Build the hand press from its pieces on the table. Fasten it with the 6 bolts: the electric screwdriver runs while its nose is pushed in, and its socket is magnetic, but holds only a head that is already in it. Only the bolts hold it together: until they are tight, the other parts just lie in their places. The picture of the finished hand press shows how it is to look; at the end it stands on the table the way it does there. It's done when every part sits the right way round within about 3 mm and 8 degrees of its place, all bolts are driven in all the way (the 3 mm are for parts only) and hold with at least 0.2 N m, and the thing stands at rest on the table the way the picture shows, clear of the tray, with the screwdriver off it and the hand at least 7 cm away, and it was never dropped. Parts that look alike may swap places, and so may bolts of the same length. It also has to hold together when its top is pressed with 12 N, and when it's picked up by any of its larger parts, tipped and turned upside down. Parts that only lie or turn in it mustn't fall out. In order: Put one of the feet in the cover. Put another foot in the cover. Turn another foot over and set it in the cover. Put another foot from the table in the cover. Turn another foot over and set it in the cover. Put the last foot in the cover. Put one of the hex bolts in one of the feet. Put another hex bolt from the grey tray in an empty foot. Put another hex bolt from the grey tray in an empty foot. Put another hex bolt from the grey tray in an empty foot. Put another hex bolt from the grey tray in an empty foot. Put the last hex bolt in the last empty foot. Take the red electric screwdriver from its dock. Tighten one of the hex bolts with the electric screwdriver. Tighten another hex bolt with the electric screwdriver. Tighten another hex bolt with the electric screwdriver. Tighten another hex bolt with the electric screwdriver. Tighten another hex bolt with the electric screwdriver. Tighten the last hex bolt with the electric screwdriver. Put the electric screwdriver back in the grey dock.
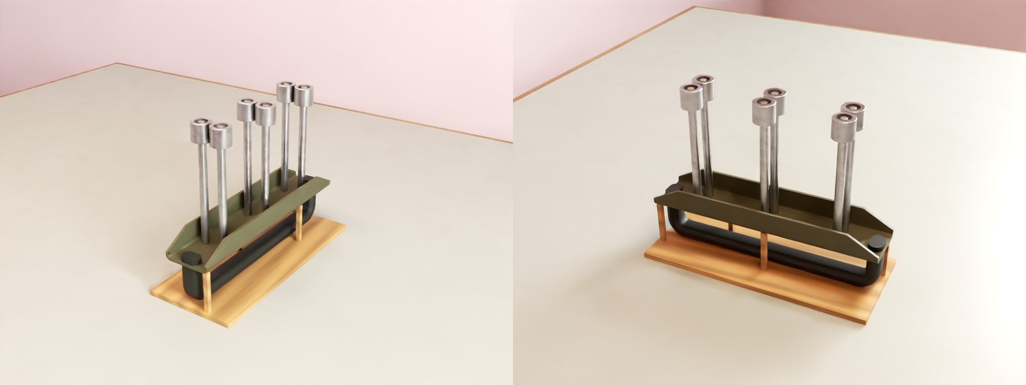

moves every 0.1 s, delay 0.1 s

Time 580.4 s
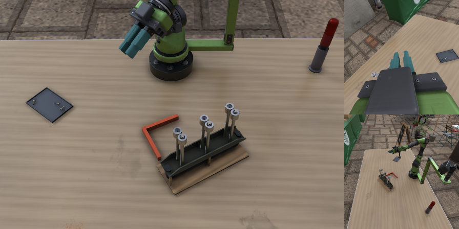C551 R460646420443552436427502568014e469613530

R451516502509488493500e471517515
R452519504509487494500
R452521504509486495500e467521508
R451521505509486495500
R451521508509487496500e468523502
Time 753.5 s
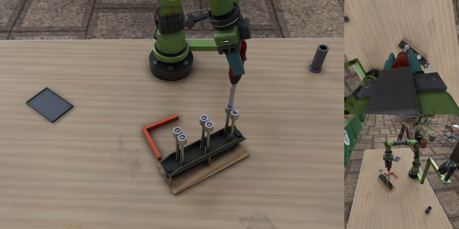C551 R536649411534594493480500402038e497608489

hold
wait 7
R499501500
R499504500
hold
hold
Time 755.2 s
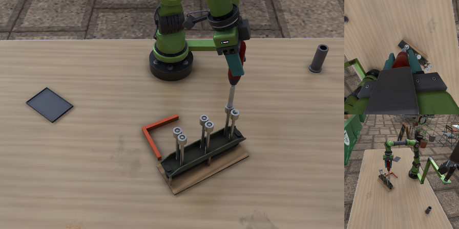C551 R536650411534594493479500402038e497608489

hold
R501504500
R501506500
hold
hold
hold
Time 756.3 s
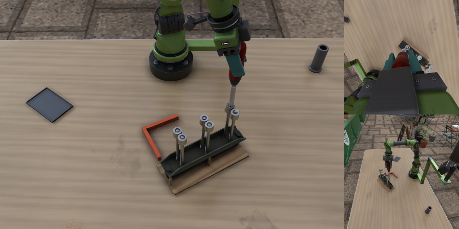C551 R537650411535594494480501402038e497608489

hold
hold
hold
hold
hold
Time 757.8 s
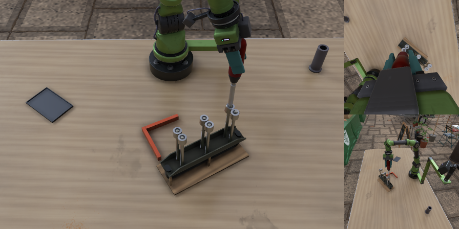C551 R536647411534594493480500402038e497608489

R507495499
R508498498
R507500498
R504501499
hold
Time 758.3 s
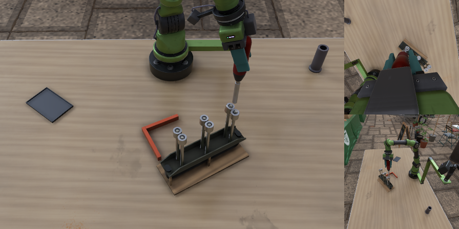C551 R539646410534594493480500402038e498609487

hold
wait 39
R500500500
R501502499
R501503498
R501504499
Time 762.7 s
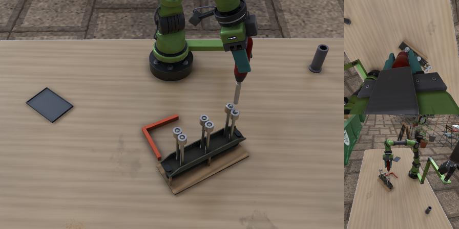C551 R540647410534594493480500402038e498609487

R501505500
R501505500
R500504500
R500503500
R499502500
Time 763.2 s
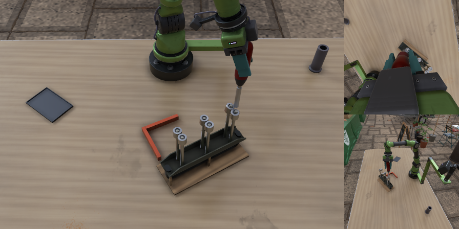C551 R540650410534594493480500402038e498609487

R498501501
R498500501
R498500500
R497499500
R497499501
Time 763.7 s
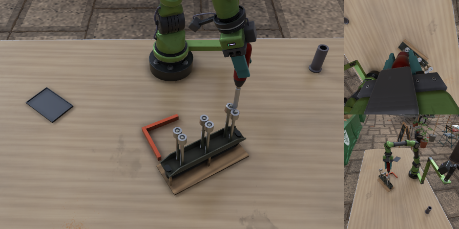C551 R539651410534594493480500402038e498608488

R498498501
R498498500
hold
R500498500
R502496499
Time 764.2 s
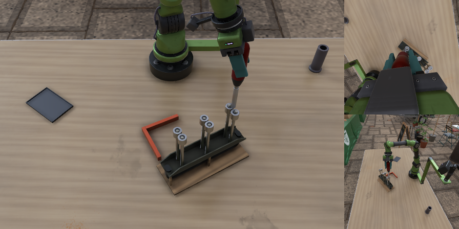C551 R538650410534594493480500402038e498608488

R502494500
R501494501
R501495500
R500497500
hold
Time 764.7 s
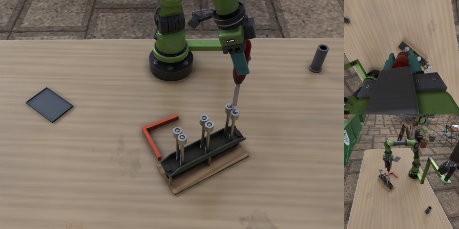C551 R539648410534594493480500402038e498609487

hold
hold
hold
R500497500
R501495500
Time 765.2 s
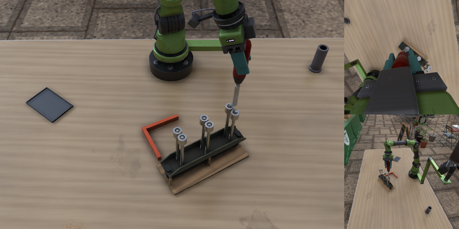C551 R539648410534594493480500402038e498609487

R501494501
R501496501
hold
R500498500
hold
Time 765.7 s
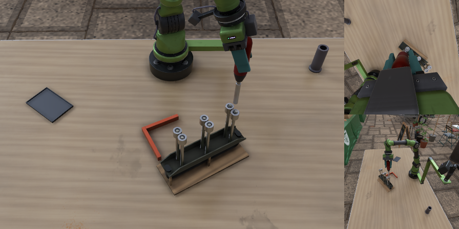C551 R539646410534594493480500402038e498609487

R500499500
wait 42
R499500500
R496501501
R494501501
R494501501
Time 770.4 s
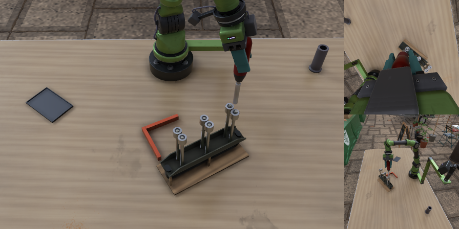C551 R538647411534594493480500402038e498608488

R494502501
R495504501
R496505501
R498504501
R500501500
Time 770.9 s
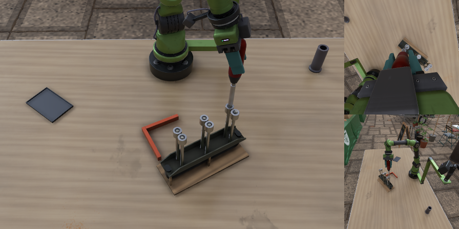C551 R536649411534594493480500402038e497608489

hold
hold
hold
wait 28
R500500500
R500502500
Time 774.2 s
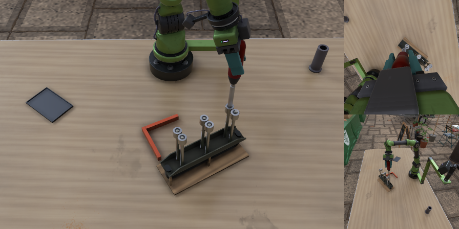C551 R536649411534594493480500402038e497608489

R500504500
hold
hold
hold
hold
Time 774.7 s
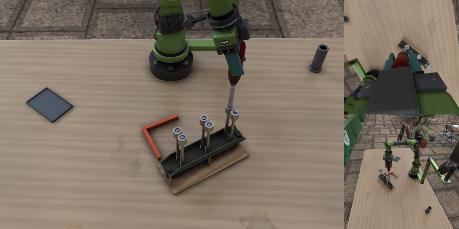C551 R536650411534594493479500402038e497608489

hold
hold
hold
hold
R500502500
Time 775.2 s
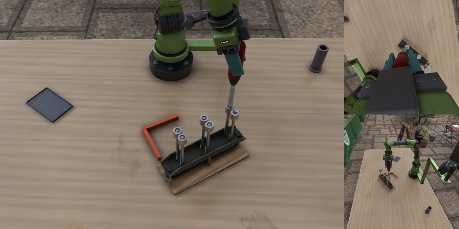C551 R536650411534594493479500402038e497608489

R500501500
R500500500
R500498499
R500496499
R500493500
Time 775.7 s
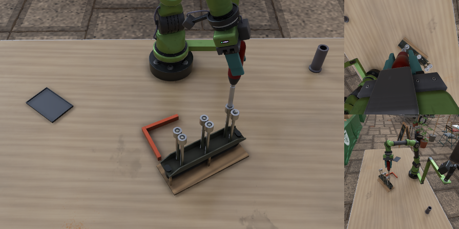C551 R536649411534594493480500402038e497608489

R500492501
R500492500
R501494500500498500500
R502496502500495501500
R503497502500490500500
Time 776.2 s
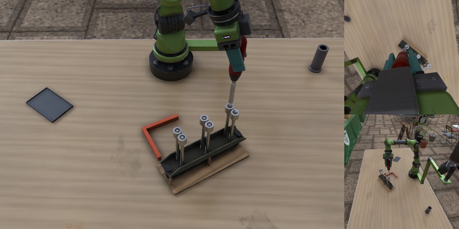C551 R537646411533594495485500401038e498608488

R504498502500484500500
R503500502500481500500
R503500502500480500500
R502499502500481500500
R501499502500484500500
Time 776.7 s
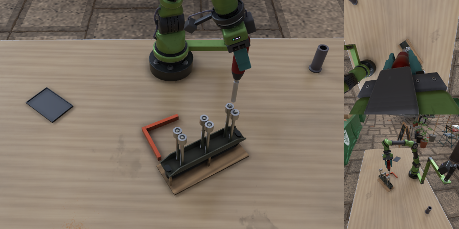C551 R538646413533594507519500402038e499610482

R501499502500487500500
R502500501500490500500
R502500501500494500500
R501500500
hold
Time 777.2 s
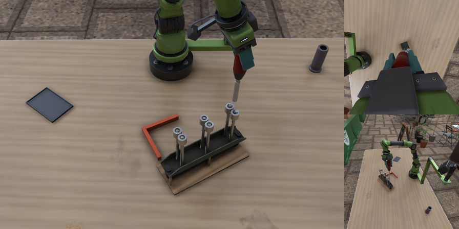C551 R539646413532594511531500405038e499611479

R500500500
R500500500
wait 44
R500499500500499500500
R500499500500498500500
R500500500500495500500e496501496
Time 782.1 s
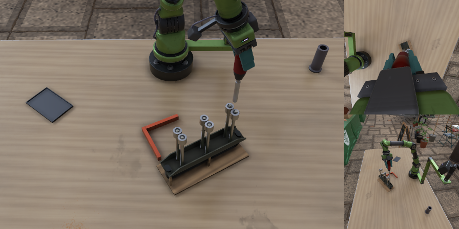C551 R539646413532594511533500406038e500612479

R500501501500491500500
R499502501500487500500
R499502501500485499500
R499503500500487499500
R500502500500489500500
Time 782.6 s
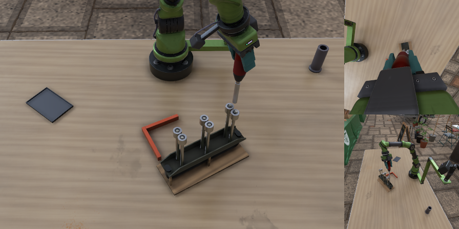C551 R539648413529594518554500416038e499613474

R500501499500492500500
R500500500500496500500
R500500500
hold
hold
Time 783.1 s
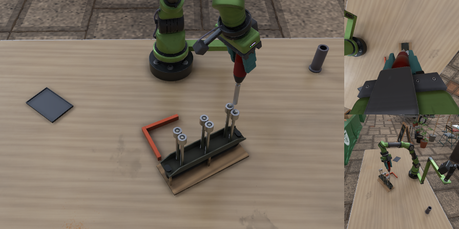C551 R539648413528594520558500419038e499614473

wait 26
R499499500
R496500500
R494500499
R493500499
R494501499
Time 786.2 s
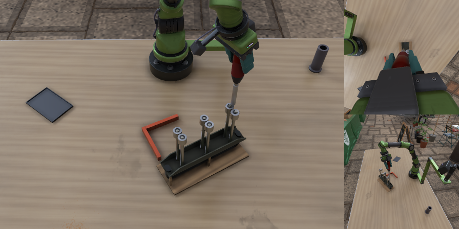C551 R537649413528594520558500419038e499614473

R496501500
R498500501
R499500501
hold
R500500500
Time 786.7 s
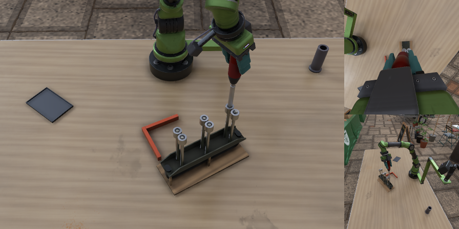C551 R535649413528594520558500419038e498614474

hold
hold
hold
hold
hold
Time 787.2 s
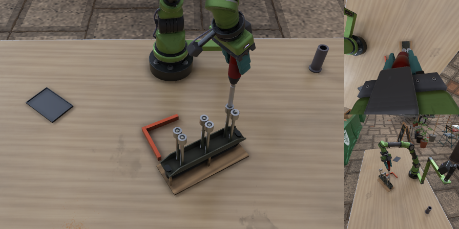C551 R536649413528594520558500419038e498614474

hold
hold
hold
hold
hold
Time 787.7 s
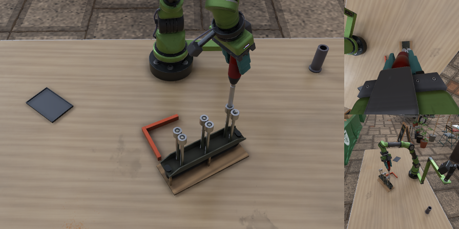C551 R536649413528594520558500419038e498614474

hold
hold
hold
hold
hold
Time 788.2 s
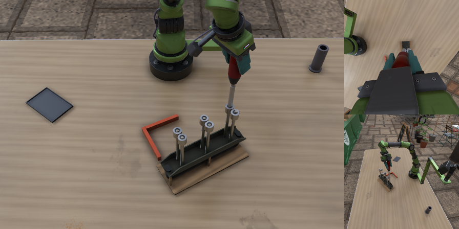C551 R535649413528594520558500419038e498614474

hold
hold
hold
hold
hold
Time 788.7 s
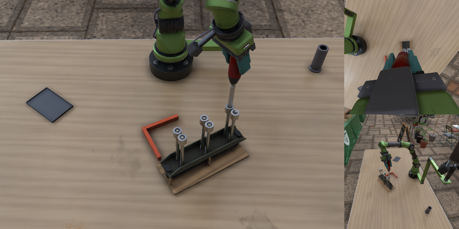C551 R536649413528594520558500419038e498614474

hold
hold
hold
hold
hold
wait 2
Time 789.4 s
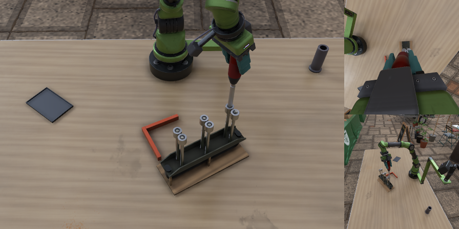C551 R536649413528594520558500419038e498614474

hold
hold
hold
R500500500
R500502499
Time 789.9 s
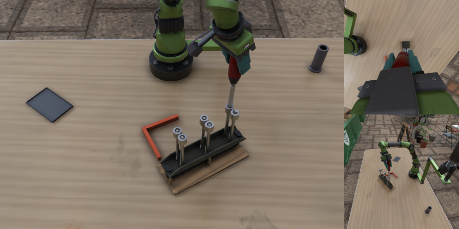C551 R536649413528594520558500419038e498614474

R500504499
R500504500
R500503501
hold
hold
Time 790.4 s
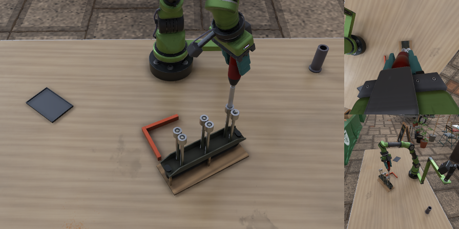C551 R535650413528594519558499419038e498613474

hold
hold
hold
hold
R500501501
hold
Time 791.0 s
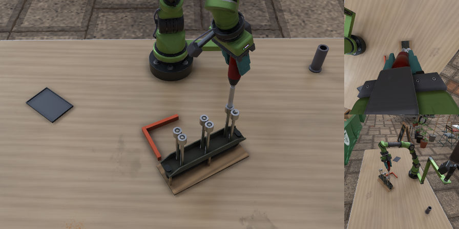C551 R535650413528594519558499419038e498613474

R500501501
R500502502
hold
R500502501
R501502500
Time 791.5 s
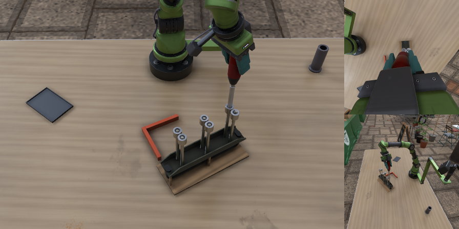C551 R535650413528594519558499419038e498613475

R501503499
hold
hold
R501503500
hold
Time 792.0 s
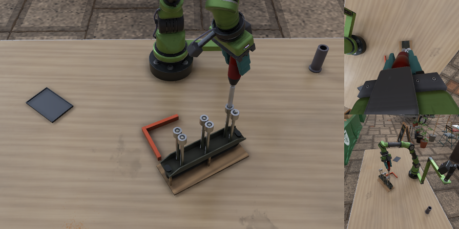C551 R535650413527594519558500419038e498613474

hold
hold
hold
hold
R501500500
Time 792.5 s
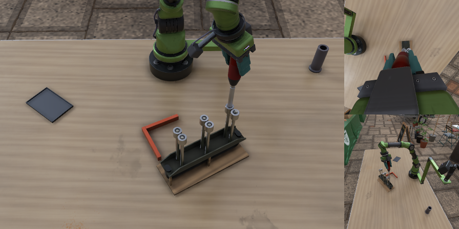C551 R536650413527594520558500419038e498613474

hold
R500498500
R500496500
R500494500
R500493500
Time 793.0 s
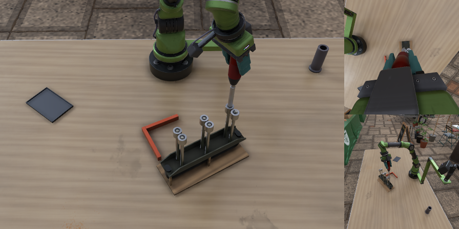C551 R536649413527594520558500419038e499614473

R500493500
R500493500
R502493501
R505495503500501500500
R507497504
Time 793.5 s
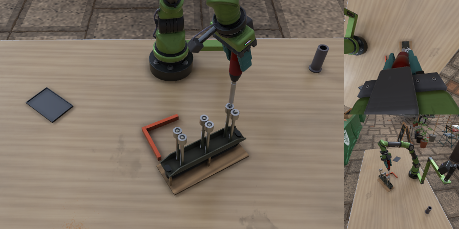C551 R537646413528594520558500418038e499614473

R505499503500501500500
R503500502
hold
hold
hold
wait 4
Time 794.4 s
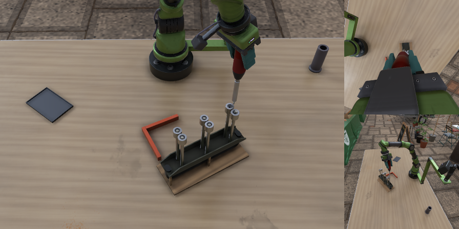C551 R538646414528594520557500418038e499614474

hold
hold
hold
hold
hold
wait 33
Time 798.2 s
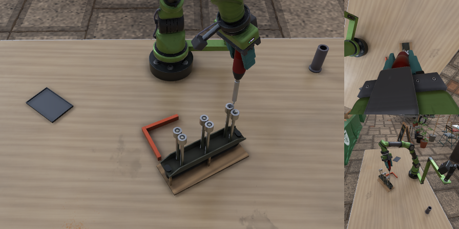C551 R538646414528594520557500418038e499614474

hold
R497500499
R494501497
R490502495
R489503494
R490504494
R493505495
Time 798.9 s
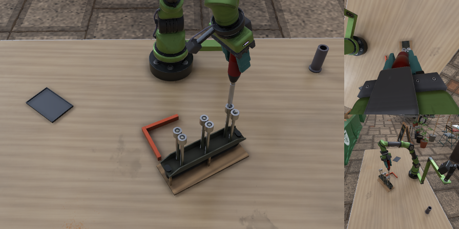C551 R534648412528594520557500418038e498614473

R495505497
R497505498
R498505498
R499505498
R501504500
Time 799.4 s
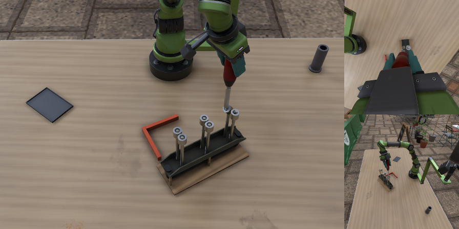C551 R532649411528594520557500418038e498614472

R502503501
hold
R503503501
R503503501
R503502501
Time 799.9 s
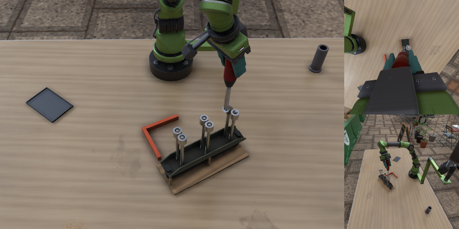C551 R533650411527594519557500418038e498614473

R503502501
hold
R502501500
R501499500
R500497500
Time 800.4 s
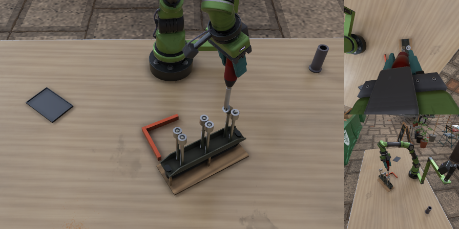C551 R533649411527594519557500418038e498614473

R500496500
R501496500
R500497500
hold
hold
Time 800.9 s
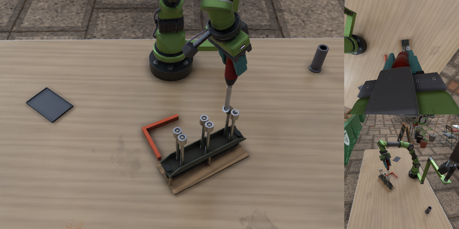C551 R533648411528594520557500418038e498614472

hold
hold
R501499501
R503497502
R507495504
R511494507
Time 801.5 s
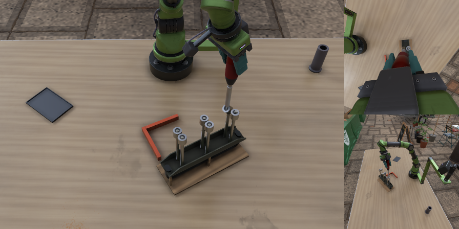C551 R534648411528594520557500418038e498614473

R511495508
R507498505
R504499502
hold
hold
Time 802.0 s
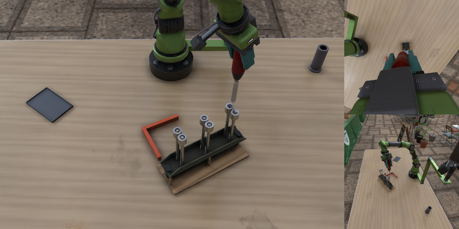C551 R538646414528594520557500418038e499614474

hold
hold
hold
hold
hold
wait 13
